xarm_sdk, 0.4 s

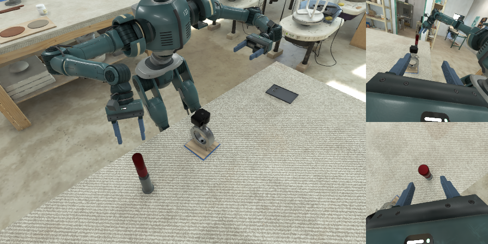R 483 -468 267, 44 -23 -87, -47 -89 0, 66. L 429 133 317, 0 -100 -9, -100 0 0, 80. Base. Camera 976 -605 836, -56 40 -73, 62 78 -5
right.set_servo_cartesian([482.9, -468.5, 267.2, 179.9, -29.8, -27.7])
right.set_gripper_position(508)
left.set_servo_cartesian([429.2, 133.2, 317.4, -178.8, -84.8, -91.4])
left.set_gripper_position(615)
base.move(0.0, 0.0, 0.0)

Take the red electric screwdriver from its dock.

right.set_servo_cartesian([488.4, -469.6, 258.9, 179.9, -29.8, -27.7])
left.set_servo_cartesian([429.3, 133.2, 317.4, -177.0, -84.7, -93.2])
base.move(0.1, 0.3, 0.0)
